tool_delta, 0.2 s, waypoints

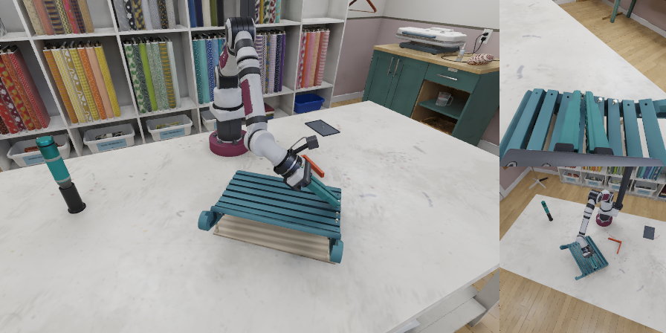R 214 448 510, 79 59 -18, -22 1 -97, 6. Camera 564, 0 56 83, 100 0 0

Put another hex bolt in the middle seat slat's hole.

R499500501500500500494
